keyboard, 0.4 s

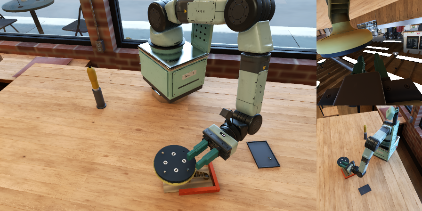R 87 509 329, -81 7 -59, 59 -1 -81, 26. Camera 667, -3 67 74, 100 4 0

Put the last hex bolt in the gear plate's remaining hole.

> d19 r6 w1 i10 q5 l11
